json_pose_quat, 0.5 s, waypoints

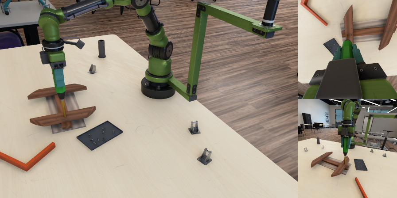R 470 82 200, 1 1 -100, 0 -100 -1, 33. Camera 602 977 674, -42 -74 -54, -88 47 3
{"arm": {"position": [0.470, 0.082, 0.200], "rotation": [0.006, -1.000, 0.001, -0.007], "gripper": 0.033}}

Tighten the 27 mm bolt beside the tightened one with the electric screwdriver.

{"arm": {"position": [0.469, 0.073, 0.201], "rotation": [0.033, -0.999, 0.002, -0.010], "gripper": 0.001}}
